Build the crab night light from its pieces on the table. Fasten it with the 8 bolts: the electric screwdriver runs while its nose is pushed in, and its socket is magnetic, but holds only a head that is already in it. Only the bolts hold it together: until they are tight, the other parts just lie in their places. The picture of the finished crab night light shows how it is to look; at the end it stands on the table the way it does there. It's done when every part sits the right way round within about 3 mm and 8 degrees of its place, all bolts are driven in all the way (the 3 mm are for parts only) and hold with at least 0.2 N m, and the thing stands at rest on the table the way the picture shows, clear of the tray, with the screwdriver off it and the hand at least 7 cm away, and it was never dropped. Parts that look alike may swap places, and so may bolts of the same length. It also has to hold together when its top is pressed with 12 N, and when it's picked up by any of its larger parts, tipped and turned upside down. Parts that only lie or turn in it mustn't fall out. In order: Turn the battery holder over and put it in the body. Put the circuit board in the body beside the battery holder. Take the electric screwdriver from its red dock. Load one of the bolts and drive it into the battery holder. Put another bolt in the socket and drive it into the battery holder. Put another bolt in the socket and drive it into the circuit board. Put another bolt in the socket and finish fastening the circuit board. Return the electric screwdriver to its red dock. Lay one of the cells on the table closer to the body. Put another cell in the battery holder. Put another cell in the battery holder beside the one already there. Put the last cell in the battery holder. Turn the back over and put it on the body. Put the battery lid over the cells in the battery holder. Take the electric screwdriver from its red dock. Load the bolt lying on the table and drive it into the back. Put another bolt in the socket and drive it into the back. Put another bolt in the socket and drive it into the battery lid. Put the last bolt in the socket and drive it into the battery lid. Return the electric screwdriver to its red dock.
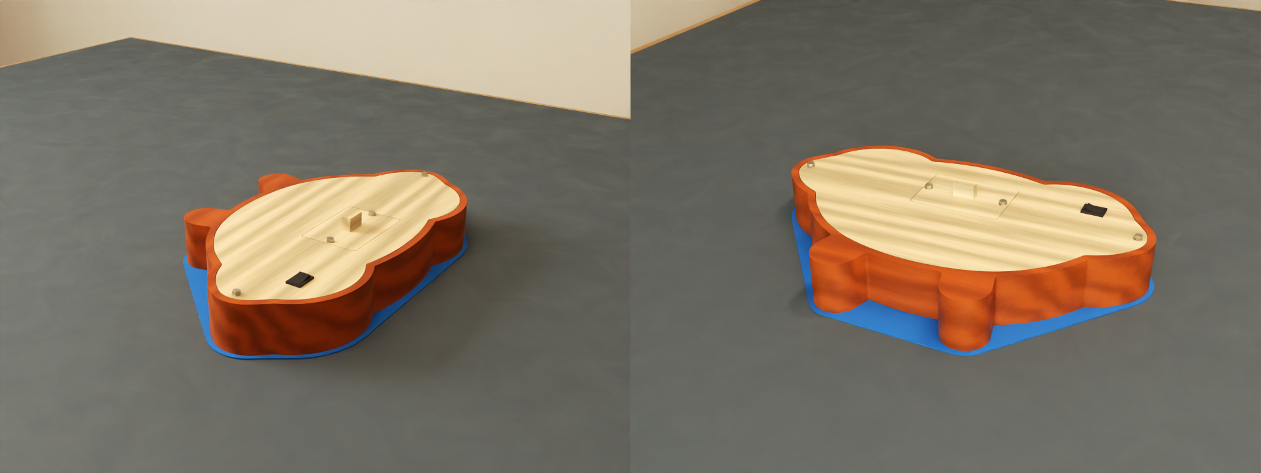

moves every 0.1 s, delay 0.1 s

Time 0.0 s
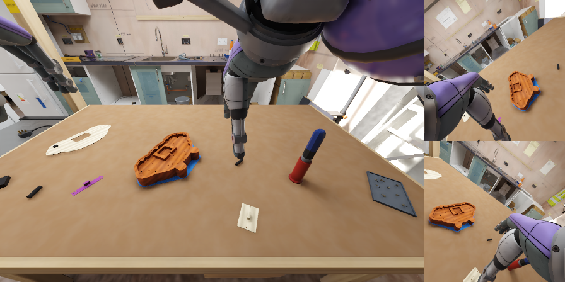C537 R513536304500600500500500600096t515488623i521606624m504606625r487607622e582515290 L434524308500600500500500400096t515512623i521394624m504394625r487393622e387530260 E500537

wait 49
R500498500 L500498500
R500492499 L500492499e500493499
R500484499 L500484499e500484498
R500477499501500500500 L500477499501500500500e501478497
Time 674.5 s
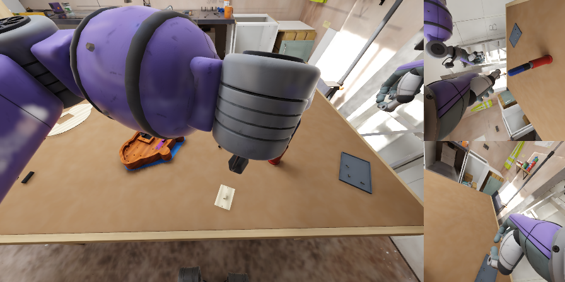C549 R607551325500600500550500586003t518534606i518560608m507544574r490540566e627524238 L532539320490541591401495491000t565405579i523419605m504416611r486421606e444517301 E500550

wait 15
Lt504504503i500499503m500501500
Lt512526518i498493513m500510496r501507498
Lt503557536i495483519m500529485r501520491
Lt472583541i494479514m501535472r502532475
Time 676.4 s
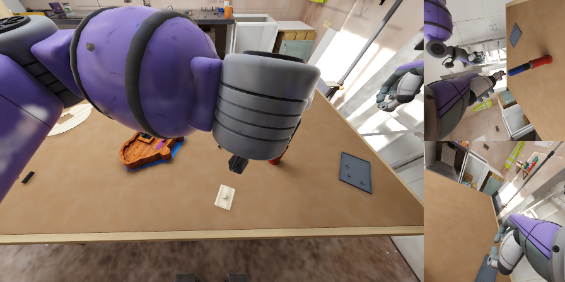C549 R607551325500600500550500586003t518534606i518560608m507544574r490540566e627524238 L532539320490541591401494491000t570411584i523417610m504419610r487423606e444517302 E500550

Lt442583527i495488506m502527472r503530466
Lt448554510i497493500r502518471
Lt468528498
Lm500502494r501502494
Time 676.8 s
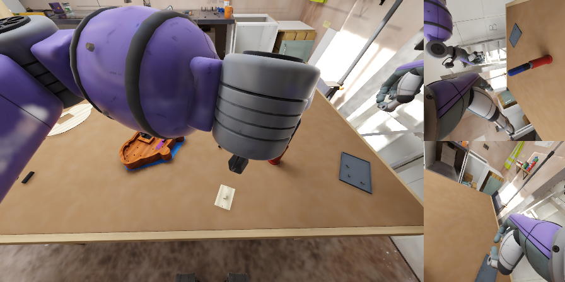C549 R607551325500600500550500586003t518534606i518560608m507544574r490540566e627524238 L532539320490541591401494491066t522506625i516395624m506455579r490459570e444517302 E500550

Lt496505499
hold
hold
hold
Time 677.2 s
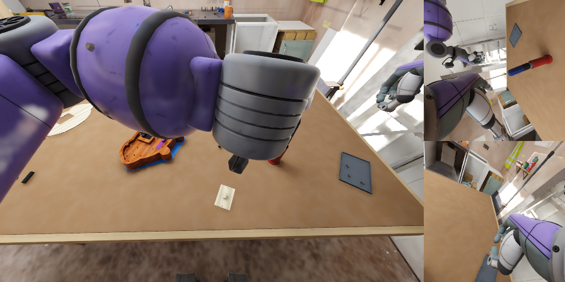C549 R607551325500600500550500586003t518534606i518560608m507544574r490540566e627524238 L532539320490541591401494491073t515513623i516394624m506456574r490460567e444517302 E500550

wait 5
Lt500495501i500503501
L499503502499497498500t499489502i499509502
L497506503499494496500t500486501i500511501
L496510505499491494500t500488501i500512501
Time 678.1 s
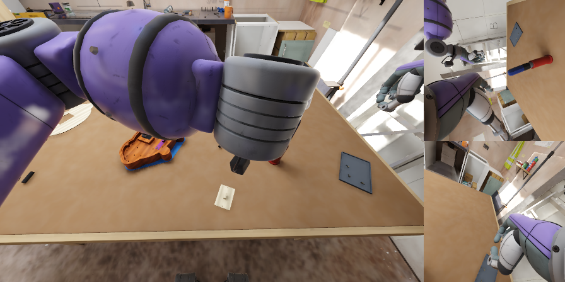C549 R607551325500600500550500586003t518534606i518560608m507544574r490540566e627524238 L531540320488542590401496489063t515506624i515400625m506456574r490460567e444517302 E500550

L494512507498489492500i500511493
L493514508497487491500i500512487
L492516507497486491500t500500497i501512483
L492516507497485491500t500496494i501510488
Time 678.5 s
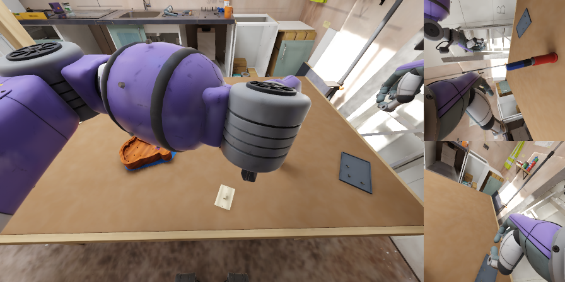C549 R607551325500600500550500586003t518534606i518560608m507544574r490540566e627524238 L528545323478547585404508471044t515496625i515418616m506456574r490460567e446524302 E500550

L493515508497486491500t500491487i501510495
L492516509497486490500t501489484i501510499
L492516508497485490500t501490487i501505500e505514499
L492515508498485491500t501490493i501505500
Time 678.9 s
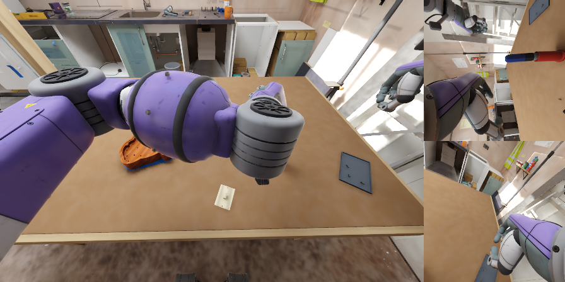C549 R607551325500600500550500586003t518534606i518560608m507544574r490540566e627524238 L524553326468555577415519451027t516485611i517430608m506456574r490460567e448532302 E500550

L493514508498486491500t501491498i501504500
L492515508497486490500t501492499i500501499
L492515508497486490500t500496498i501506497m501500499r500500498
L492515509497486491500t500488495i502515493m501500497r500500497
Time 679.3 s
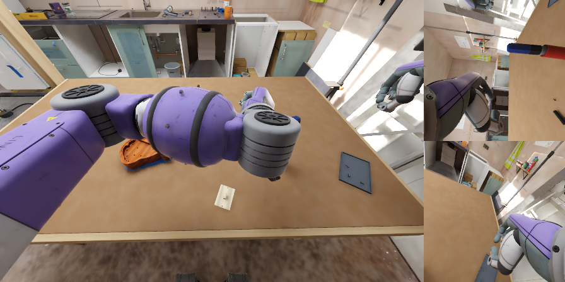C549 R607551325500600500550500586003t518534606i518560608m507544574r490540566e627525238 L521559329461562568429527435016t517476607i518434608m506456574r490460567e450538301 E500550

L492516509497486491500t502481492i504521489
L491515509497486490500t502482493i503516492m500500497r500500497
L491514509497486490500t500506504i498488506m499500502r500500502
L491515508498486491500e502511497
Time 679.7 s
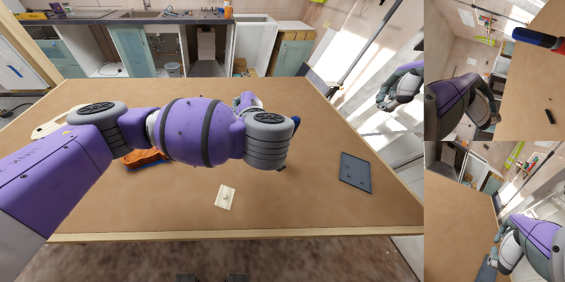C549 R607551325500600500550500586003t518534606i518560608m507544574r490540566e627524238 L517567333458572555452533419000t518462602i520449601m507456571r490460563e451546299 E500550

L491516508498485491500m500500502
L492515509497486491500i499495502m500500501
L492515509497486490500m500500501
L491515508497486490500
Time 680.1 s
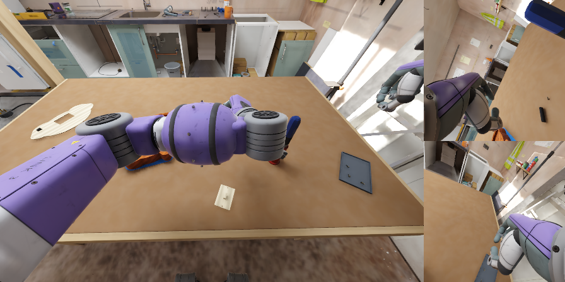C549 R607551325500600500550500586003t518534606i518560608m507544574r490540566e627524238 L513573336458580542475534409011t517471606i518435608m506456574r490460566e452551298 E500550

L490516508497486491500
L490516508497486491500e500509496
L491516508498486490500e499504498
L491515509498486490500
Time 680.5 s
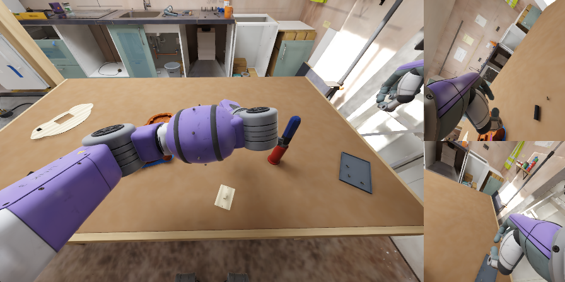C549 R607551325500600500550500586003t518534606i518560608m507544574r490540566e627524238 L509580339462587531498532405011t517471607i518435608m506456574r490460566e452557295 E500550

L490515509497486491500e499506497
L490516508497486491500
L490515509497486490500
L491515509497486490500
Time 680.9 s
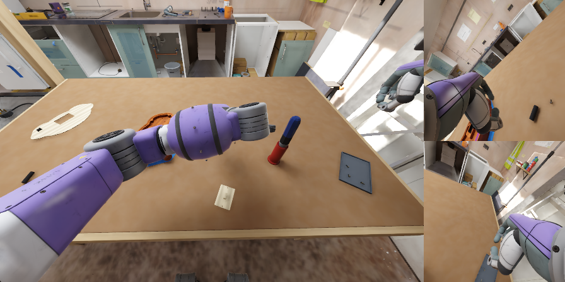C549 R607551325500600500550500586003t518534606i518560608m507544574r490540566e627524238 L505588343471594518526526407011t517471607i518435608m506456574r490460566e452559294 E500550

L490515508497486491500
L490516508497486491500
L490516508498486491500
L490516508498486490500
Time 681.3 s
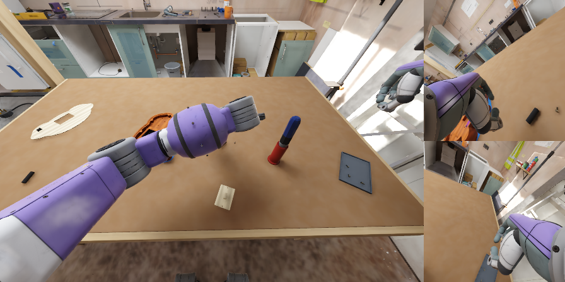C549 R607551325500600500550500586003t518534606i518560608m507544574r490540566e627524238 L501595346482598508548516414011t517471607i518435608m506456574r490460566e453564292 E500550

L490516508497486490500
L490515508497487491500
L491515507498488492500e500503498
L493516506499491494500
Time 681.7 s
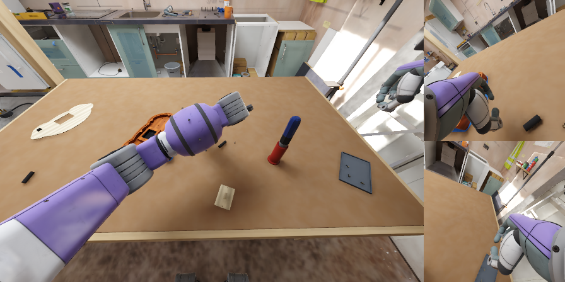C549 R607551325500600500550500586003t518534606i518560608m507544574r490540566e627524238 L497602349495600502566504425011t517471607i518435608m506456574r490460566e453567289 E500550

L495518503499494496500
L498518501
L500514499
L500508499
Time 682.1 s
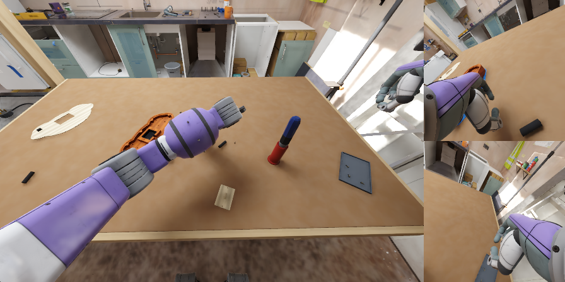C549 R607551325500600500550500586003t518534606i518560608m507544574r490540566e627525238 L496609350500600500572500430011t517471607i518435608m506456574r490460566e453569288 E500550

hold
L500500500
hold
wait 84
L497499499t500501500i500499500
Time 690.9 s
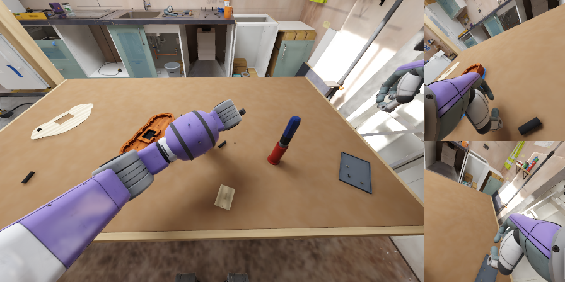C549 R607551325500600500550500586003t518534606i518560608m507544574r490540566e627524238 L496610350500600500572500430011t517471607i518435608m506456574r490460566e453570287 E500550

L490498498500498500500
L481496495500497500500
L472492492500496500500
L464489490500495500500e468502496
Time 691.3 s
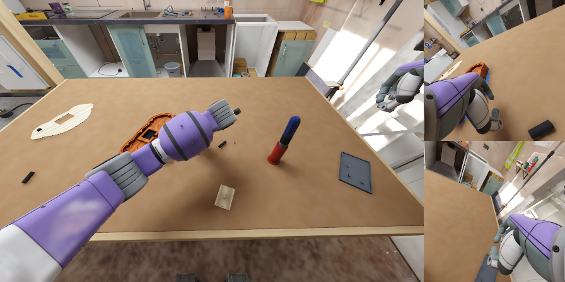C549 R607551325500600500550500586003t518534606i518560608m507544574r490540566e627524238 L490609349500600501574500432012t517472607i518434608m506456574r490460566e450571286 E500550

L459489489500495500500
L456489489499495500500e462496493
L457489489499494500500e458484497
L458490489500494501500e455476499
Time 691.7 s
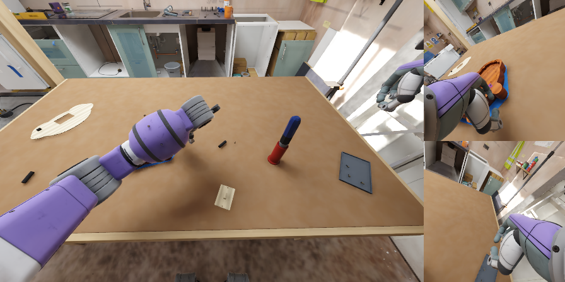C549 R607551325500600500550500586003t518534606i518560608m507544574r490540566e627524238 L472604344500600501579500438012t517472607i518434608m506456574r490460566e434571284 E500550

L457490487499494501500e456475496
L457489486499494500500e459478491
L457489486499495500500
L456489487499495500500e465487482
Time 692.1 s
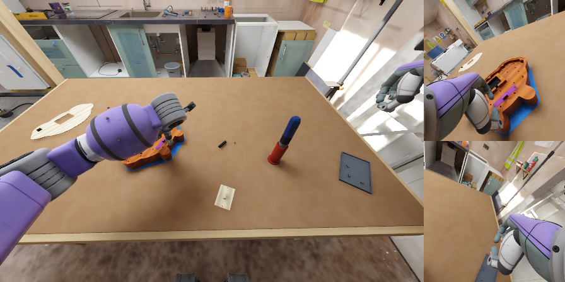C549 R607551325500600500550500586003t518534606i518560608m507544574r490540566e627524238 L453599338500600501584501446012t517472607i518434608m506456574r490460566e415561281 E500550

L457488488500494500500
L458488488500494500500
L458488486499494500500
L458489486499494500500e472484477
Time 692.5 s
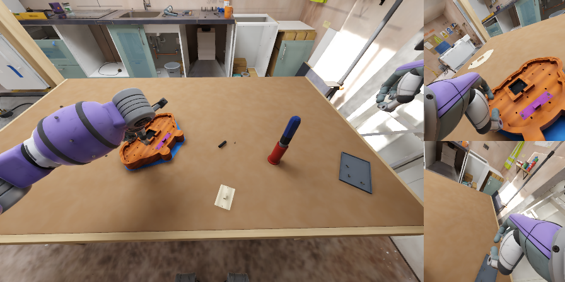C549 R607551325500600500550500586003t518534606i518560608m507544574r490540566e627524238 L435594332500600501588500453012t517472607i518434608m506456574r490460566e401556273 E500550

L457488487500494500500
L455489488500494500500
L457491489500495500500
L457493488499494500500
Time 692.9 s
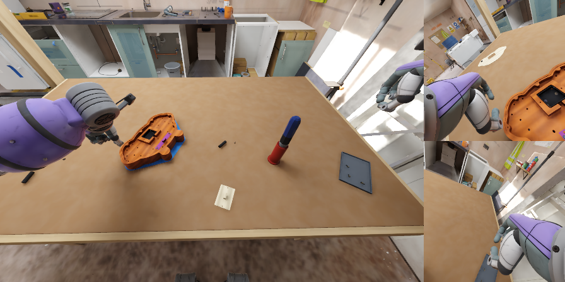C549 R607551325500600500550500586003t518534606i518560608m507544574r490540566e627524238 L416589327500600501592500461012t517472607i518434608m506456574r490460566e390549262 E500550

L457497486499494500500
L456502486500494501500
L456506487500494501500
L455508488500494500500
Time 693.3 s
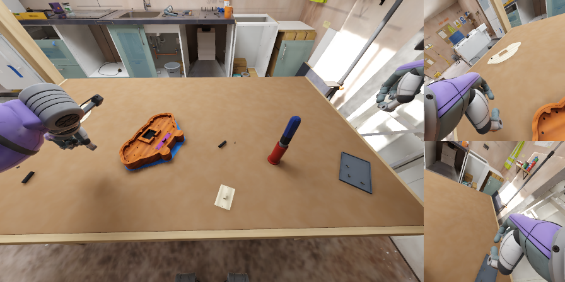C549 R607551325500600500550500586003t518534606i518560608m507544574r490540566e627524238 L397589321500600500595500469012t517472607i518434608m506456574r490460566e382542250 E500550

L456508488500495500500
L457507487500495500500
L457508486500494500500
L456509487501494500500
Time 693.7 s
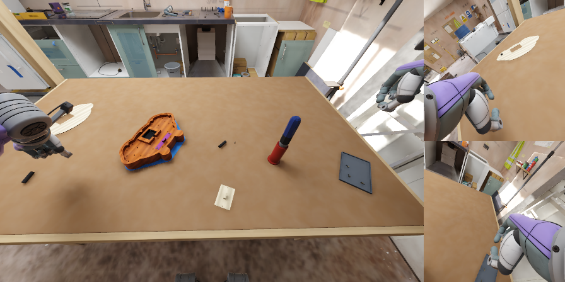C549 R607551325500600500550500586003t518534606i518560608m507544574r490540566e627524238 L378592315500600500597500477012t517472607i518434608m506456574r490460566e377535240 E500550

L456509488500494500500
L456508489500494501500
L455509489500494501500
L456509488500494500500
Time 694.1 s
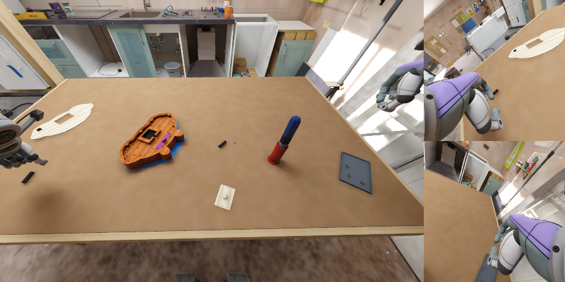C549 R607551325500600500550500586003t518534606i518560608m507544574r490540566e627524238 L361596311500600500599500485012t517472607i518434608m506456574r490460566e376529234 E500550

L455508486500494500500
L458509486501495501500
L458509487501495501500
L457509488500494500500
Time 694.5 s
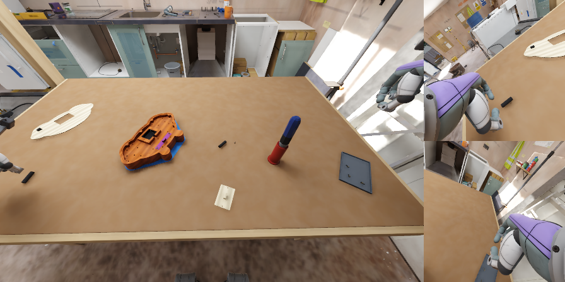C549 R607551325500600500550500586003t518534606i518560608m507544574r490540566e627524238 L342600305500600500600500493012t517472607i518434608m506456574r490460566e375527232 E500550

L458508488500494500500
L464509489500495501500
L475511492500497501500
L486515496500498501500
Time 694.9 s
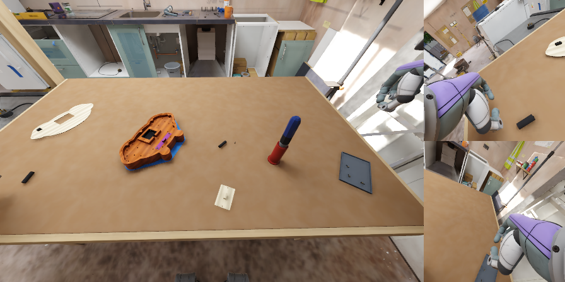C549 R607551325500600500550500586003t518534606i518560608m507544574r490540566e627524238 L323604300500600500600500502012t517472607i518434608m506456574r490460566e376530233 E500550

L494516499
L499514500
hold
L500502500
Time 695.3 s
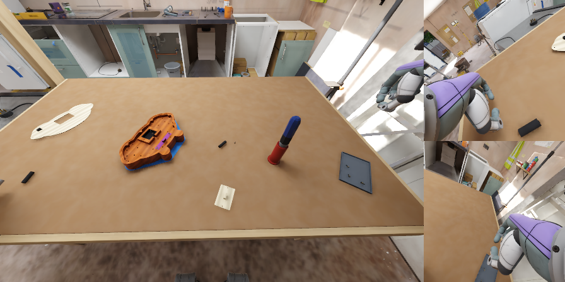C549 R607551325500600500550500586003t518534606i518560608m507544574r490540566e627524238 L320610299500600500600500503012t517472607i518434608m506456574r490460566e377535235 E500550

L500500500
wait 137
R500499500 L500499500
hold
Re500507502
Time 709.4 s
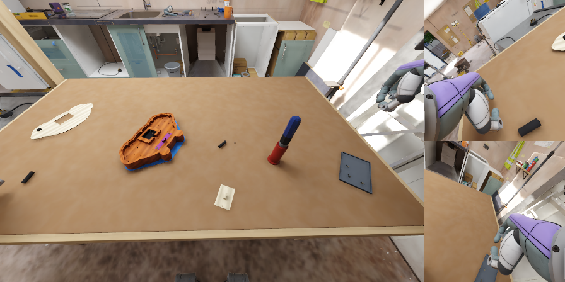C549 R607551325500600500550500586003t518534606i518560608m507544574r490540566e627524238 L320610299499600500600501503012t517472607i518434608m506456574r490460566e377535235 E500550

Re500511504
R500499500e499513505
Re499513506
Re499516507 L500499500
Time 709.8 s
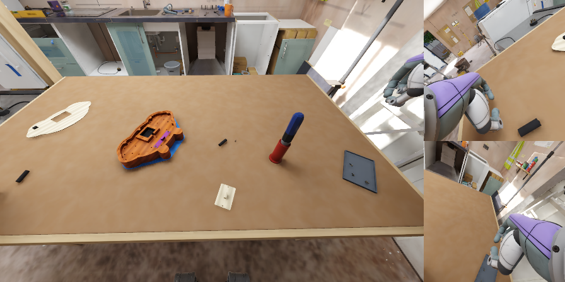C550 R607548324500600500550500586003t518534606i518560608m507544574r490540566e626526238 L320608298499600500600501503012t517472607i518434608m506456574r490460566e376534233 E500550

Re499517508
Re499518510 Le498508496
Re498519511 Le499509496
Re498519511 Le499510497
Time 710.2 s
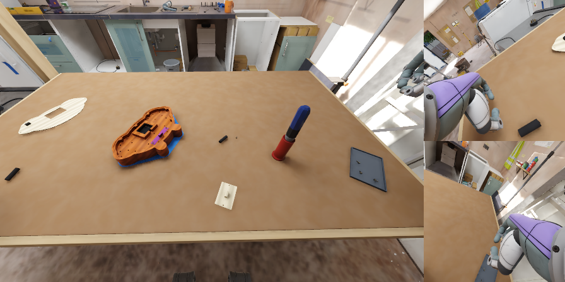C549 R605542325500600500550500587003t518534606i518560608m507544574r490540566e624526242 L318601297499600500600501504012t517472607i518434608m506456574r490460566e373530232 E500550

Re498518512 Le499510496
Re498517512
R500500500e498516512 L500501500
Re498514511
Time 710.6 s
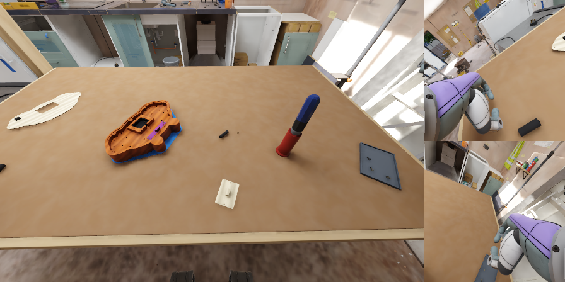C550 R611535321500600500550500586003t518534606i518560608m507544574r490540566e629528243 L324594295499600500600501503012t517472607i518434608m506456574r490460566e379527228 E500550

Re498513510
R500501500e498510508
hold
Re499505504 L500502500
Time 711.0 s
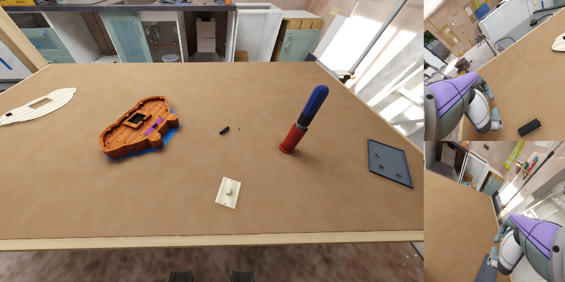C549 R606529323500600500550500587003t518534606i518560608m507544574r490540566e624527250 L320588297499600500600501503012t517472607i518434608m506456574r490460566e375525229 E500550

L500502500
hold
hold
hold
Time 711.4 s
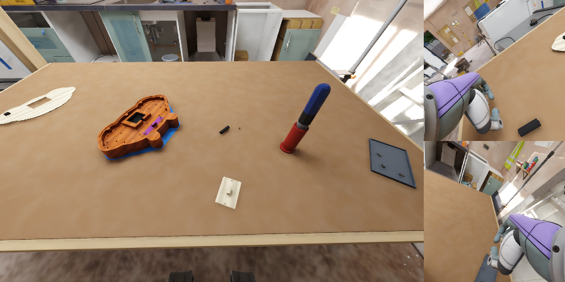C549 R606528323500600500550500586003t518534606i518560608m507544574r490540566e624527251 L320587297499600500600501503012t517472607i518434608m506456574r490460566e375524229 E500550

hold
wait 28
B500502500
B498506501
B496512501
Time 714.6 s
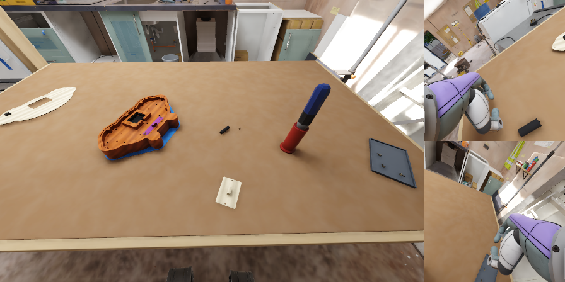C549 R606528323500600500550500587003t518534606i518560608m507544574r490540566e623527251 L319587297499600500600501503012t517472607i518434608m506456574r490460566e374524229 E500550

B495518501
B493524502
B492528503
B491532503
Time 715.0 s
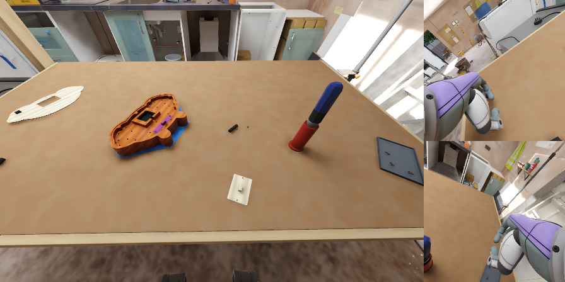C550 R603528318500600500550500587003t518534606i518560608m507544574r490540566e622527246 L316587290499600500600501504012t517472607i518434608m506456574r490460566e373525223 E500550

B490534503
B490535503
B490535503
B490534503
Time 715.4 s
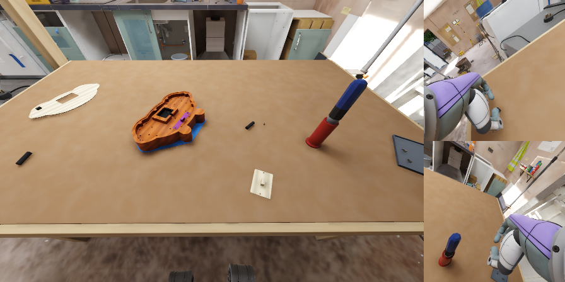C549 R606525318500600500551500586003t518534606i518560608m507544574r490540566e623525246 L319585294499600500600501502012t517472607i518434608m506456574r490460566e374522225 E500550

B491531503
B492527502
B493524502
B494519502
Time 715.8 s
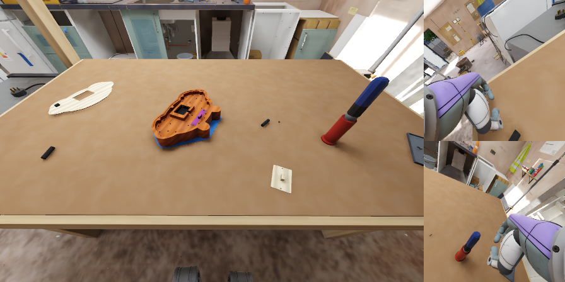C550 R605528323500600500550500586003t518534606i518560608m507544574r490540566e623527252 L318587297500600500600500503012t517472607i518434608m506456574r490460566e374524229 E500550

B496513501
B498507501
hold
hold
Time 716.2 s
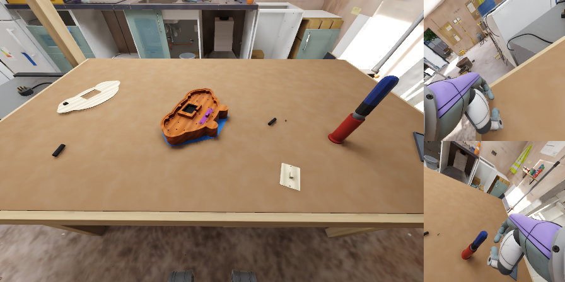C550 R605530319500600500551500586003t518534606i518560608m507544574r490540566e622529246 L318590295500600500600500502012t517472607i518434608m506456574r490460566e372526226 E500550

hold
hold
hold
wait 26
L501500500500499500500t499503500i499497500
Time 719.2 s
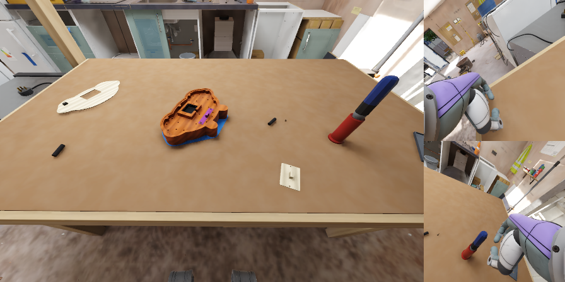C550 R605530319500600500551500586003t518534606i518560608m507544574r490540566e621529246 L318589295499600500600501502012t517472607i518434608m506456574r490460566e372526226 E500550

L505500502500497500500t499509500i499491499
L509499505500493500500t498511502i498487502
L514499507500489500500t498511502
L518498509500486500500t499506502
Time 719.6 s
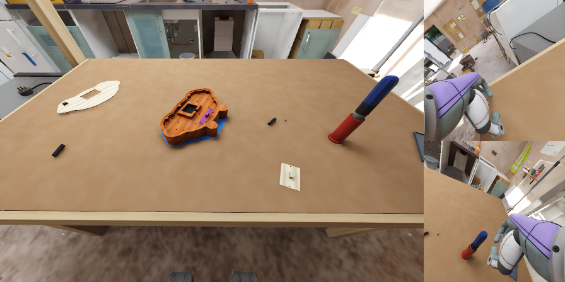C550 R605530319500600500551500586003t518534606i518560608m507544574r490540566e621529246 L320589296499600500600501510027t516481608i516424609m506456574r490460566e372528227 E500550

L522497510500484500500
L523497511500482500500t500501500
L523498511500482500500
L523499510499482500500
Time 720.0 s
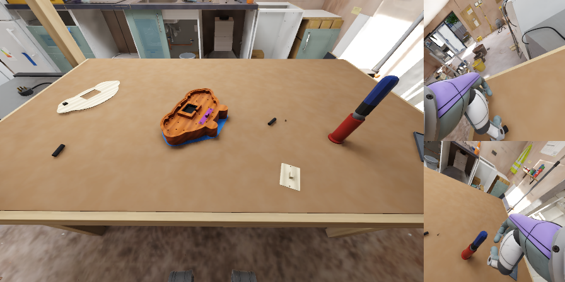C550 R605530319500600500551500586003t518534606i518560608m507544574r490540566e621529246 L328588300499600500595501531032t515486609i516420610m506456574r490460566e373534234 E500550

L522498509499483500500
L523498510500482499500
L523499511500483499500
L523499511499483500500e507500524
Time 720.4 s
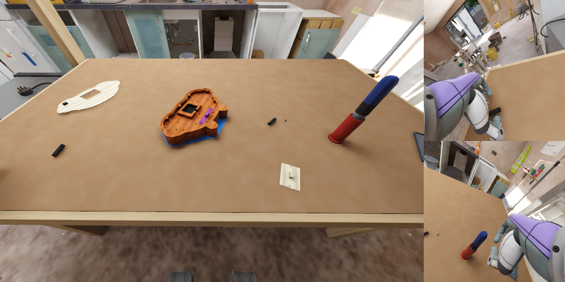C550 R605530318500600500551500586003t518534606i518560608m507544574r490540566e621529246 L340587304500600500582500558033t515486609i516420610m506456574r490460566e375541243 E500550

L520498510499485500500e505485521
L518497509500486500500e504479518
Re500499499 L518498509500486499500e506479518
L520498509500484499500e508480521
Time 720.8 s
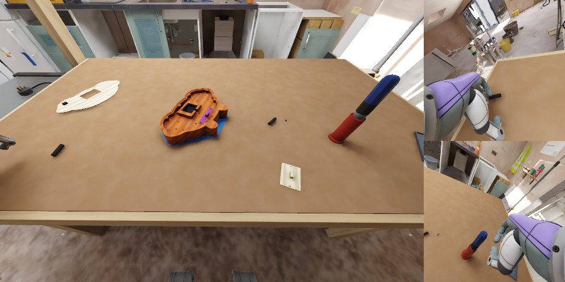C550 R605529318500600500551500586003t518534606i518560608m507544574r490540566e621529247 L348586308500600500568500573033t515486609i516420610m506456574r490460566e378537252 E500550

L521497510500483500500e510481522
L522498510500483500500e511484522
L523498510500482500500e512486522
L523498510500482500500e513489521
